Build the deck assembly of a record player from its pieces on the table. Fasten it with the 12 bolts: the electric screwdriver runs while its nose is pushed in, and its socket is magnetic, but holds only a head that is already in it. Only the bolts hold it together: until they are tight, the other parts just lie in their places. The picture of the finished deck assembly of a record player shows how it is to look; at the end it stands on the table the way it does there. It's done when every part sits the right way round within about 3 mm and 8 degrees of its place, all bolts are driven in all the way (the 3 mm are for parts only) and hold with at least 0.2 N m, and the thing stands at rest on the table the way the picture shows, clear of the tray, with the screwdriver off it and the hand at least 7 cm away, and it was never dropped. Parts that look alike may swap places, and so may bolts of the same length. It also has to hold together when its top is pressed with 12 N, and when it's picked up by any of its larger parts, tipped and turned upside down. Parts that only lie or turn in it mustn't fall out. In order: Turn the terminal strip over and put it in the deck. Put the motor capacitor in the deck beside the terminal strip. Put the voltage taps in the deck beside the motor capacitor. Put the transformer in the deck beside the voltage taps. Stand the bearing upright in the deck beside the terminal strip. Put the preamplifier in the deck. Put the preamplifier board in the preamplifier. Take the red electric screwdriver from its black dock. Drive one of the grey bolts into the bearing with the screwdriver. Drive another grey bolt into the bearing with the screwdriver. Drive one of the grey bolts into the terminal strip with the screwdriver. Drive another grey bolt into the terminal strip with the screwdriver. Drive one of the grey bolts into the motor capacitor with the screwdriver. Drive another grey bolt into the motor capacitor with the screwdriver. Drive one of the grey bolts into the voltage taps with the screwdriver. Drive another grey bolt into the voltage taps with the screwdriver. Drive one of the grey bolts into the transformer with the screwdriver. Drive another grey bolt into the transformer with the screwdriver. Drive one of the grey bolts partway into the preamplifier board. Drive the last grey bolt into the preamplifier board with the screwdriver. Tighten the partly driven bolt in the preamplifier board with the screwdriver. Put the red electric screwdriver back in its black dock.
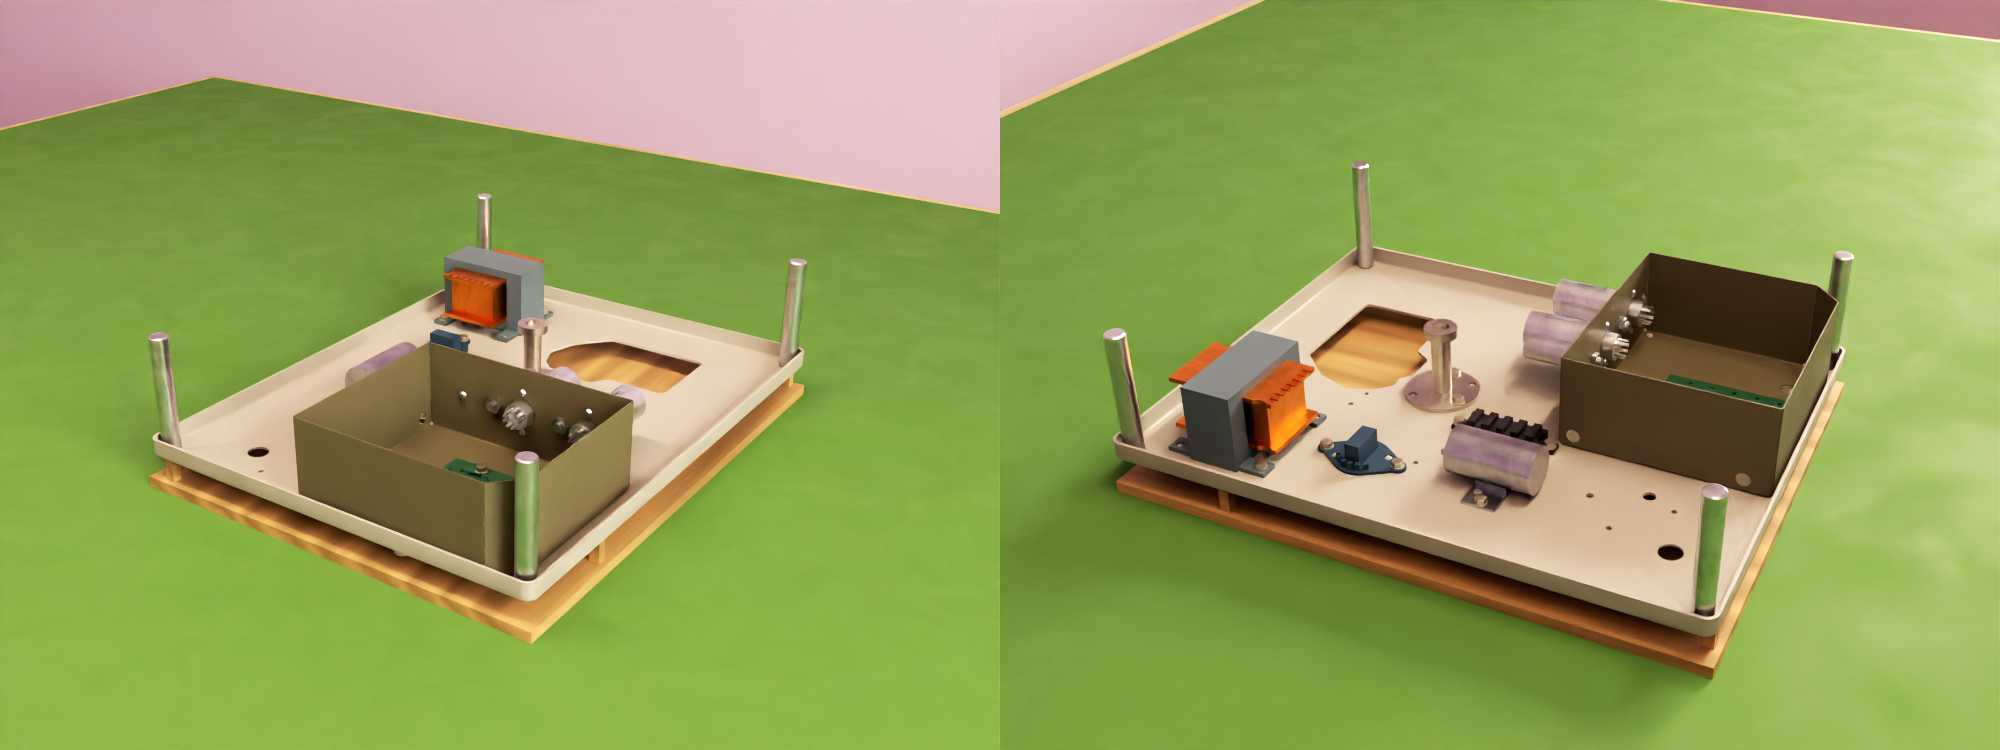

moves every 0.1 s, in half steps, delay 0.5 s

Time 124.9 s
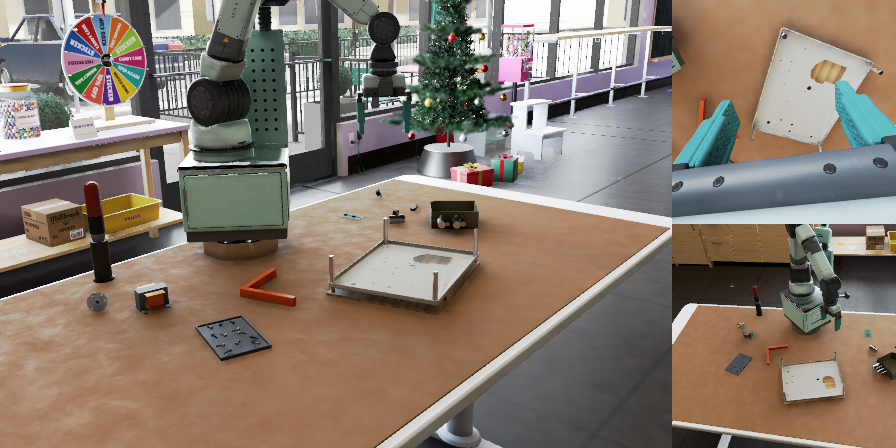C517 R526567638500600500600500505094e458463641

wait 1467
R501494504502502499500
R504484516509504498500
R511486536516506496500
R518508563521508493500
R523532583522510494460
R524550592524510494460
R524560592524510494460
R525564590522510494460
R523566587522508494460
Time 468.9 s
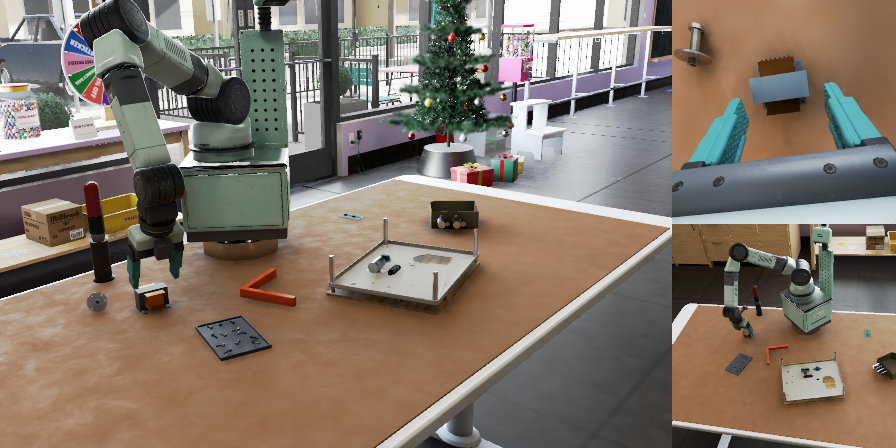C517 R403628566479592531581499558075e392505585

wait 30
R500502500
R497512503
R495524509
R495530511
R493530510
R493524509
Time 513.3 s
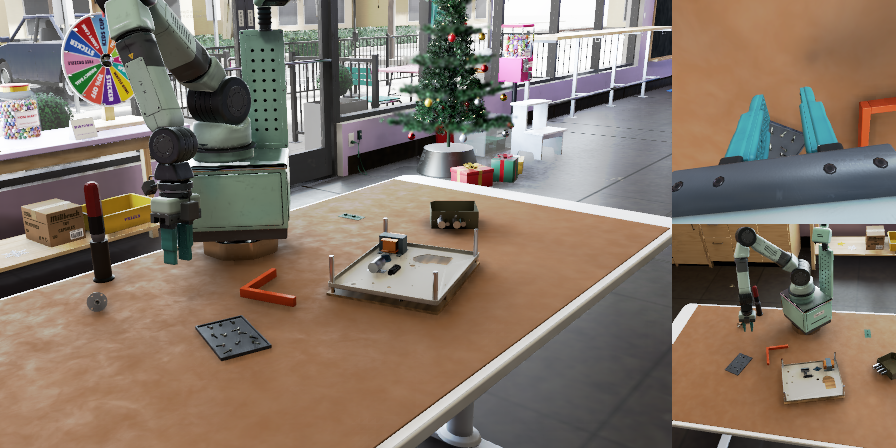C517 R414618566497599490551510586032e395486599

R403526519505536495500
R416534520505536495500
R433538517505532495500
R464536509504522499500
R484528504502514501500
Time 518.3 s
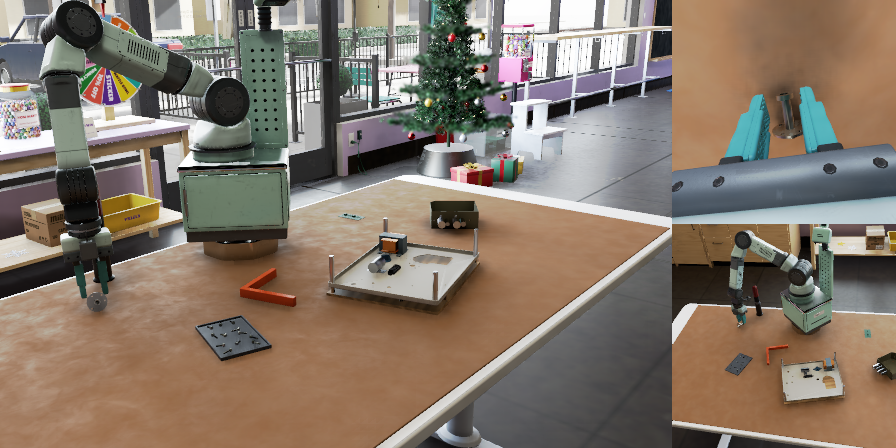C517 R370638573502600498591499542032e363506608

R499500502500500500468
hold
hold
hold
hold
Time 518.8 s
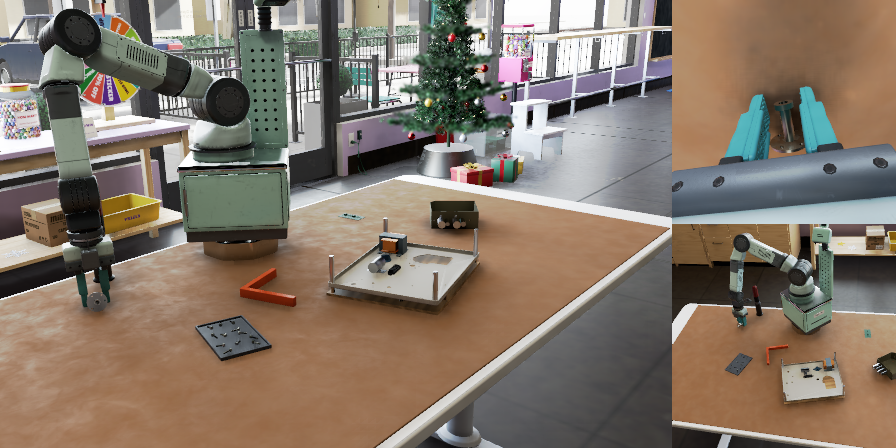C517 R370642572502600498591499542032e362509606

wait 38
R497490497500498500500
R493472496500494500500
R481470486500486500500
R466486474500476500500
R466508472498478499500
R480524482498486499500
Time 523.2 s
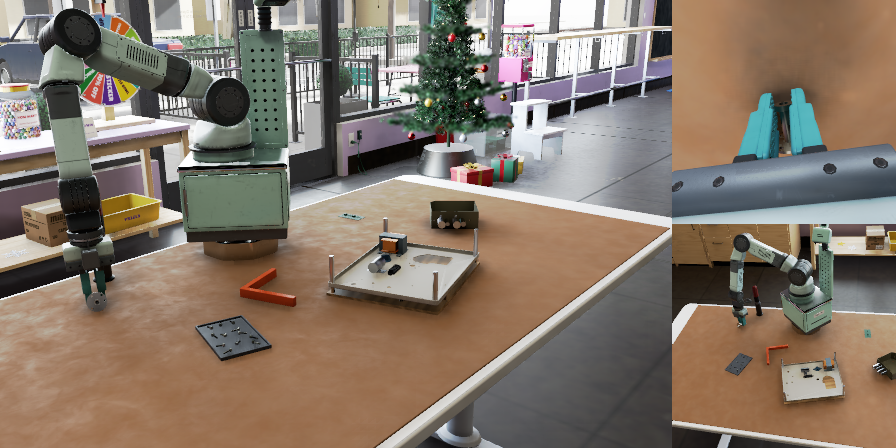C517 R370642573502600498591499542017e362509606

R493524494
R499512498499498502500
hold
hold
hold
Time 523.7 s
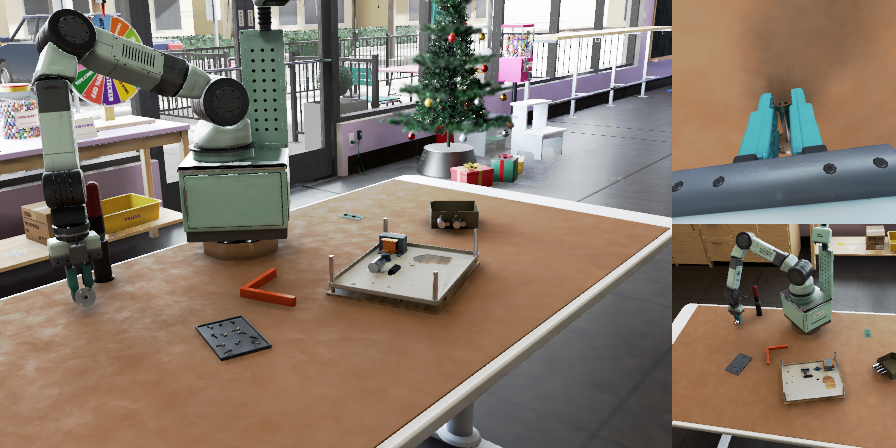C517 R364638568503600498584499554017e357510612

hold
hold
hold
hold
hold
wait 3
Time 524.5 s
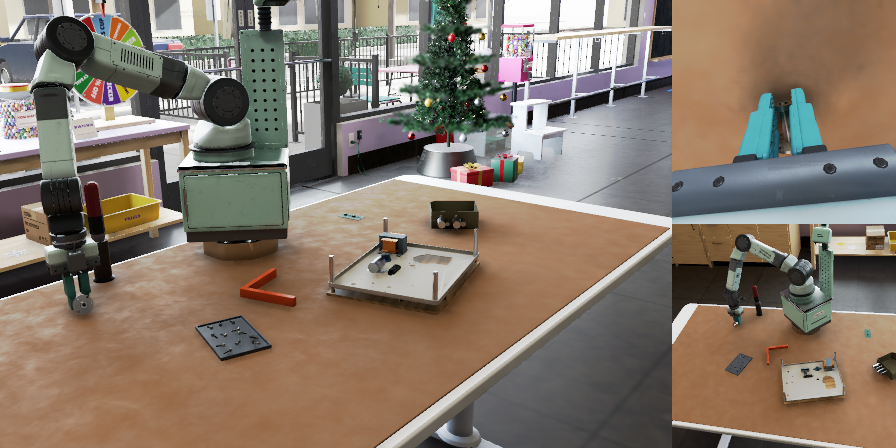C517 R363641568502600498583499556017e357513610

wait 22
R502500501
R502502501
R500504500
R500504500
hold
R500502500
hold
hold
R500500500
hold
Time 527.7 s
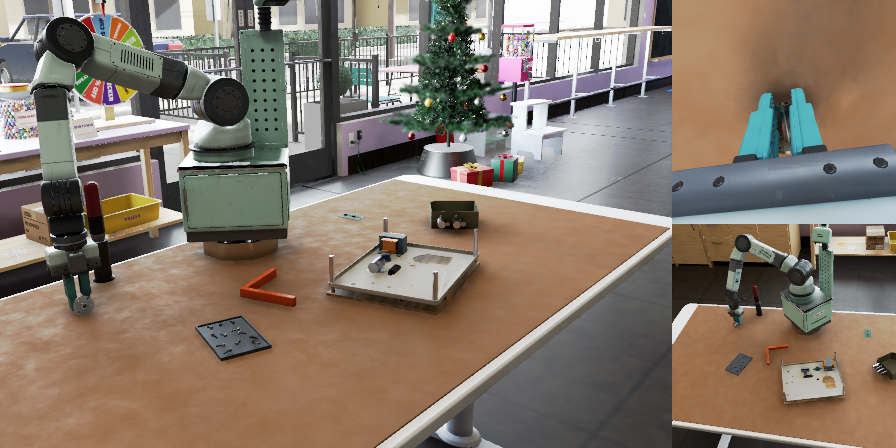C517 R364642568502600498583499556017e357513610

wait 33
R500500500500500500514
R500500500500500500513
hold
hold
hold
hold
hold
hold
hold
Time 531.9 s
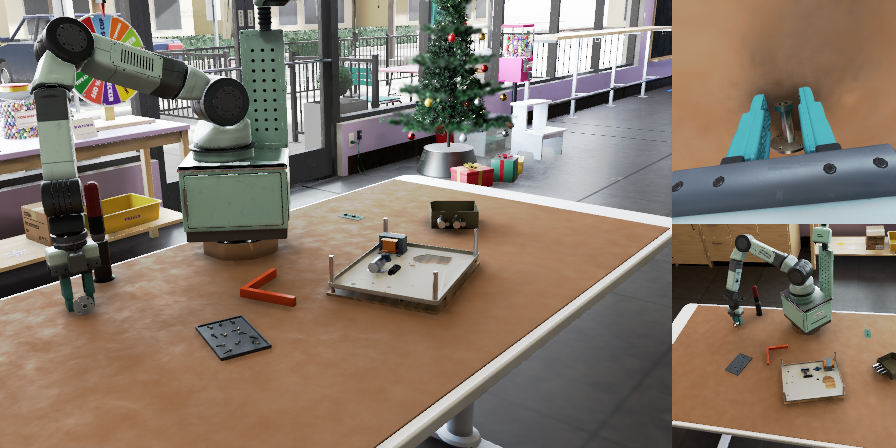C517 R364642568502600498583499556030e357513610

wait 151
R500490500
R499472502
R499460502
R498454499
R498460499495500496500
R498474499486500490500
R499490504478500483505
R498494506472500480500
R496500507470502479500
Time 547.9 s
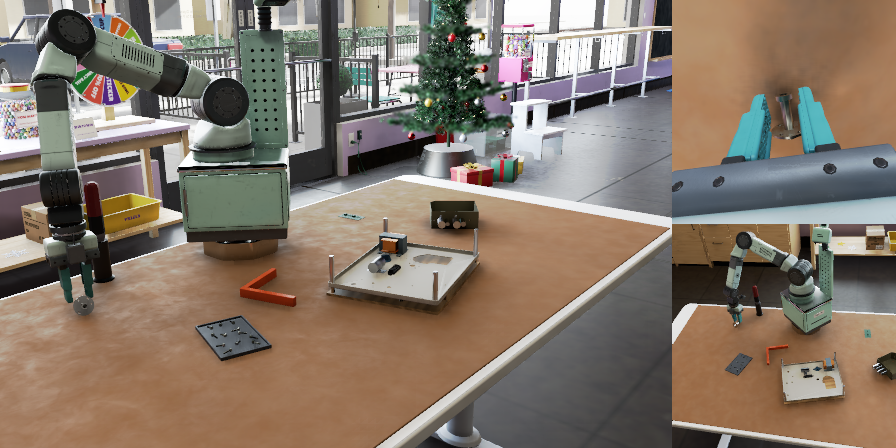C517 R363636568502600498583500556030e357509612

R494504507471502477497
R496510505471500477500
R498512501469500479500
R501514498470500479500
R501514498470502479500
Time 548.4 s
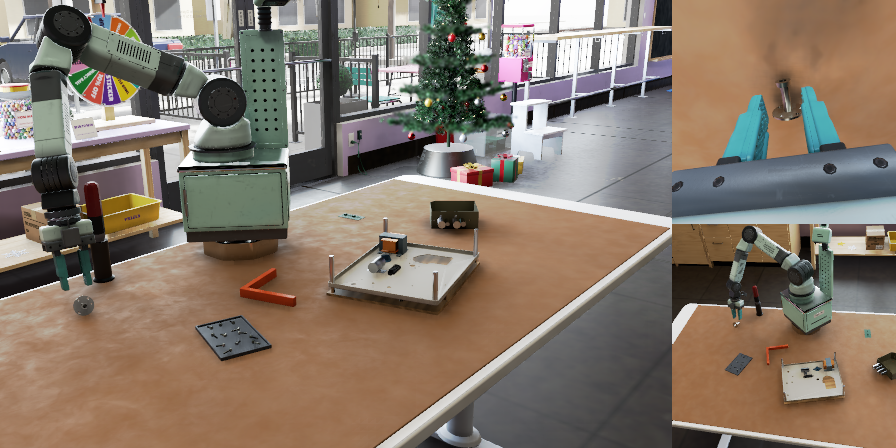C517 R363631569513597482583499556035e352507625

R503512497476502483500
R506512493484500489500
R504510493491500495500
hold
hold
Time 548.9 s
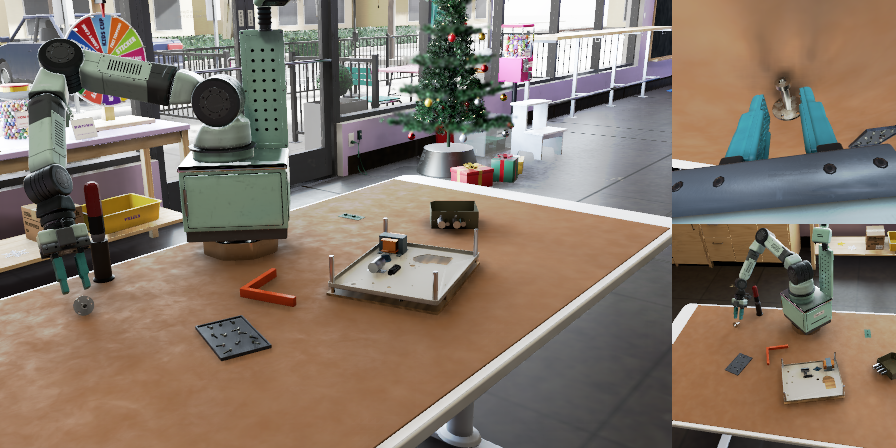C517 R362634569531585457583498556032e338526651

hold
hold
hold
hold
hold
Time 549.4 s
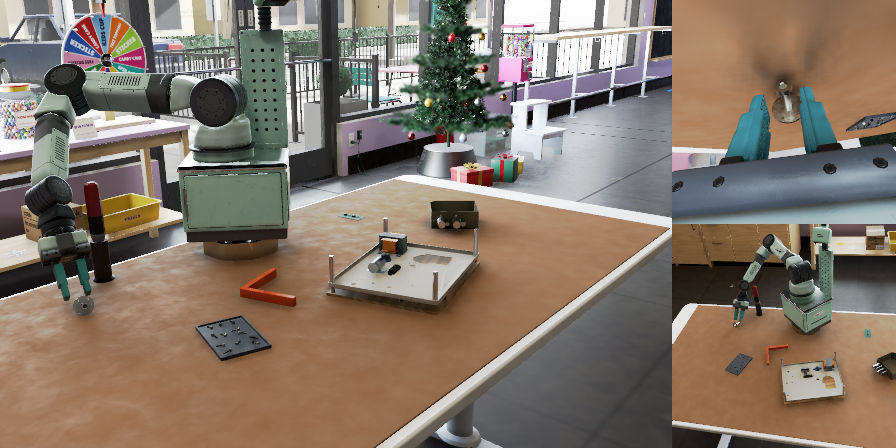C517 R363636568536578448583499555032e336540663

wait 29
R503508497
R508514492
R509518490
R507516491
R506512493
R504508495
R501504496
hold
hold
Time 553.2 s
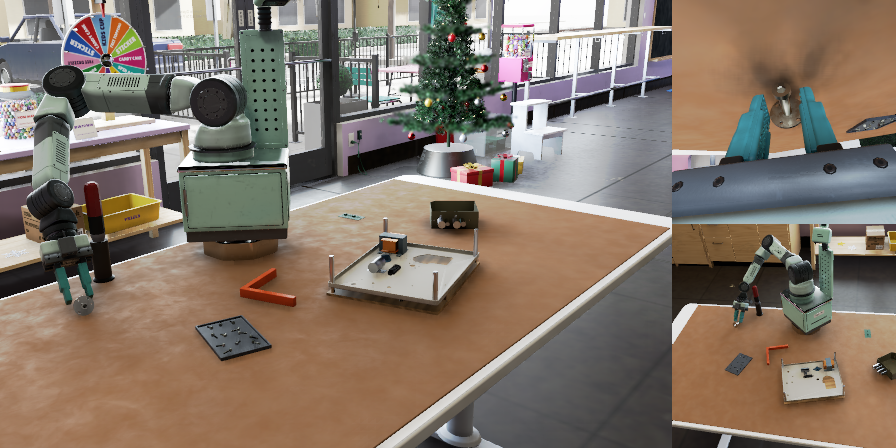C517 R364638567536578448583499555032e336542660

R500500500500500500469
hold
hold
hold
hold
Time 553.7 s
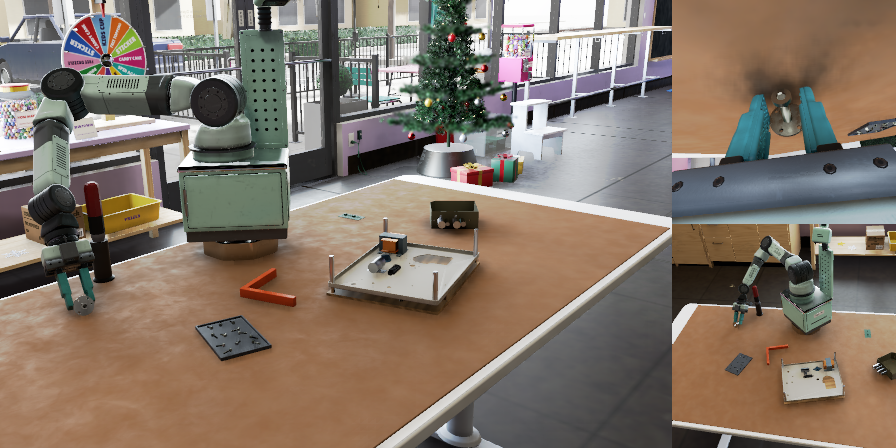C517 R365640566536578448583499555032e336543658

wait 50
R502490501502500499500
R507472498507502498500
R525458490516504496500
R555454482525506492500e517420424
R580458474531508492500
R593462470533508493500
